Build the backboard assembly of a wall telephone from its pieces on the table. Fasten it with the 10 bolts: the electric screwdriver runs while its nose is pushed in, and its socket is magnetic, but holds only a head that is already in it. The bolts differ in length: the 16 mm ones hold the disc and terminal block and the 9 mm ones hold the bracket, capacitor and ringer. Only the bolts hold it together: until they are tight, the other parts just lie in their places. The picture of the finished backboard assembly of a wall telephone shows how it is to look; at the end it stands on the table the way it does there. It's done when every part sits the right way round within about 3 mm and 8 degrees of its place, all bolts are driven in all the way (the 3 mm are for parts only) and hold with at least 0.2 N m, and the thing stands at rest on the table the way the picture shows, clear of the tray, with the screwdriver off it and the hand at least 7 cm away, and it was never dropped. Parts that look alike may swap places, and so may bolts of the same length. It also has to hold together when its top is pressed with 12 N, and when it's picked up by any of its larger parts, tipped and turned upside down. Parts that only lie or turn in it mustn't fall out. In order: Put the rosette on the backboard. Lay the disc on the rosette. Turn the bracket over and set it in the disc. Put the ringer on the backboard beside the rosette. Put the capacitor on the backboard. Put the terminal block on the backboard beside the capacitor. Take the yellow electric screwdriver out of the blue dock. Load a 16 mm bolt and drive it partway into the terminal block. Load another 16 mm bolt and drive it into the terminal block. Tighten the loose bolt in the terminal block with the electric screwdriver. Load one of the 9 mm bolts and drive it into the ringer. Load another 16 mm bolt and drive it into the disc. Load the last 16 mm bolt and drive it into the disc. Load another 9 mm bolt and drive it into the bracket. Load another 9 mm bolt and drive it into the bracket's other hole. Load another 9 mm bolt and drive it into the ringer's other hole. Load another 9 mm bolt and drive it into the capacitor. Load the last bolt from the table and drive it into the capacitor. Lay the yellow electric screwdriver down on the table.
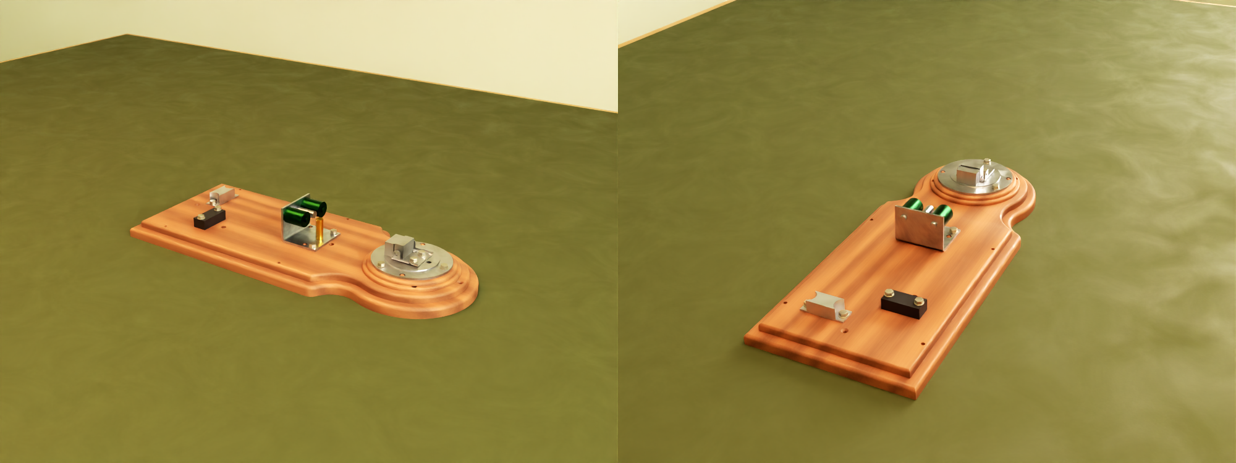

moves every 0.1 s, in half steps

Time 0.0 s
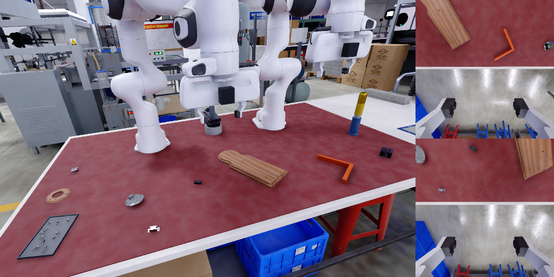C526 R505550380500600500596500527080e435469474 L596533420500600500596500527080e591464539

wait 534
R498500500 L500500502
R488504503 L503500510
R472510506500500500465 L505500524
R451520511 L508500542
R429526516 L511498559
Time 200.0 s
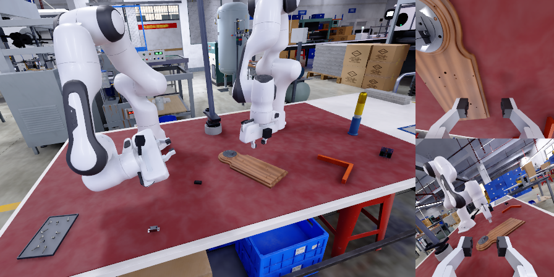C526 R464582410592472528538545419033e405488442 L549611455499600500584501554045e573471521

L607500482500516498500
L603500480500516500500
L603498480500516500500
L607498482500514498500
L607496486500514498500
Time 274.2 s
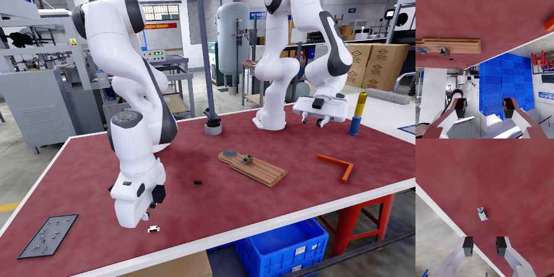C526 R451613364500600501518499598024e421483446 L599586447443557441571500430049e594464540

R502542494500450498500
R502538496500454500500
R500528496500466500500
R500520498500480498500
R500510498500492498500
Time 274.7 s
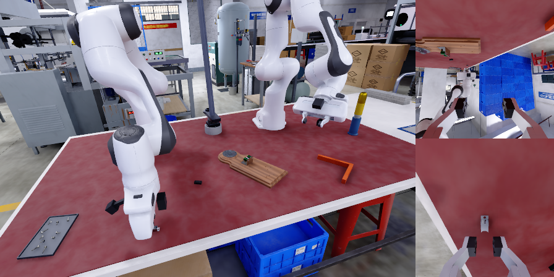C526 R451621363500600501487499599022e419489440 L599586447443557441571500430049e594464540

R500502500500498500500
hold
hold
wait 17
R500502500
R500506500
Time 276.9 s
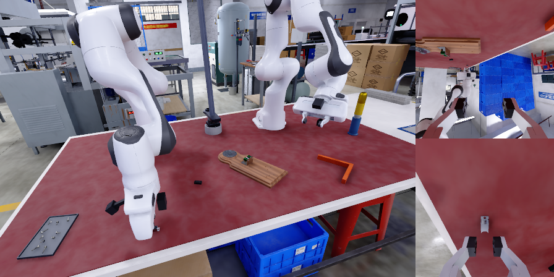C526 R451621363500600501486499599022e419489439 L599586447443557441571500430049e594464540

R500512500
R500520500498500500500
R500526502
R500526502
R500520500
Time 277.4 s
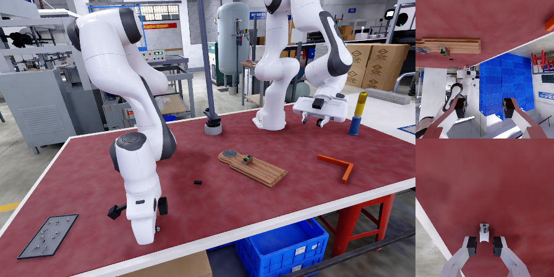C526 R451626363500600500486500599022e419492437 L599586447443557441571500430049e594464540

R498514500
hold
R500502498
R502502500500500500478
R500502500
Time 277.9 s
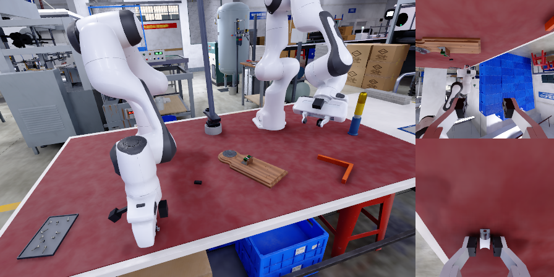C526 R451628363500600500486500599022e420493436 L599586447443557441571500430049e594464540

hold
hold
hold
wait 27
R500494500
R500486500
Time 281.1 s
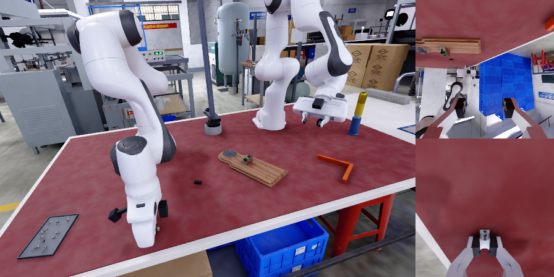C526 R451628363500600500486500599012e420493436 L599586447443557441571500430049e594464540

R502472500
R504464502
R517460509500496500500
R533462518500494500500
R556470531500490500500
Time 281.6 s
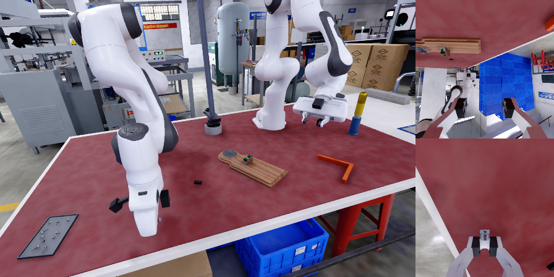C526 R453620364500600500484500599012e420488441 L599586447443557441571500430049e594464540

R575482542500488502500
R585490547500486502500
R589494549500484500500
R589494547500484500500
R591496549502484500500
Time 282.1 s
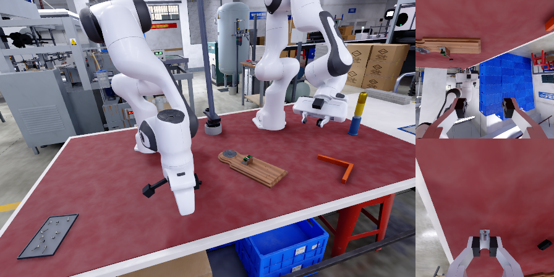C526 R476616377500600500471500596012e428484445 L599586447443557441571500430049e594464540

R593496549502482500500
R591498549500482500500
R593498553500484498500
R595498557500484498500
R593498551500484500500
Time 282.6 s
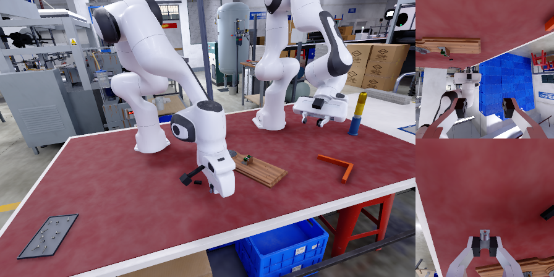C526 R500615391500600500457500590012e437485447 L599586447443557441571500430049e594464540

R589498545500484500500
R589496545500484500500
R591498551500484500500
R591498555500482500500
R591496553500482498500
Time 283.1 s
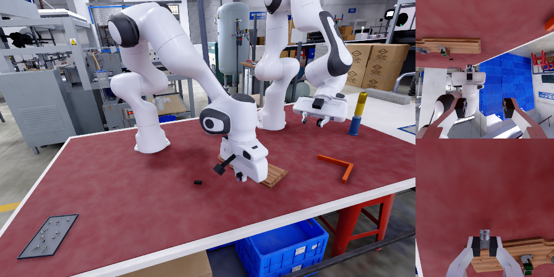C526 R524615404499600500444499583012e447488448 L599586447443557441571500430049e594464540

R589496551498484498500
R589496549498486500500
R581500543500486500500
R570508534500488500500
R551520523500492498500
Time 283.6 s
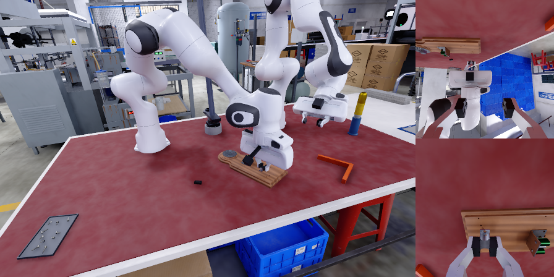C526 R546615415499600500433499575012e458494449 L599586447443557441571500430049e594464540

R531530516500494498500
R512530507
R504526504
R502516500
R500508500
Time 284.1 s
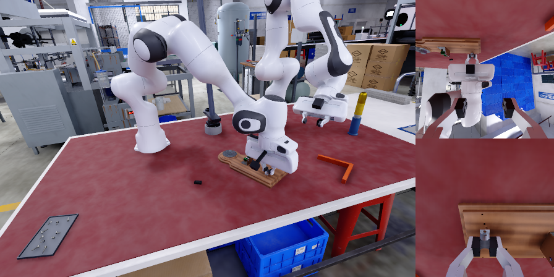C526 R551621418500600500431500573012e462499447 L599586447443557441571500430049e594464540

R500504500
hold
hold
hold
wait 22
R500502502
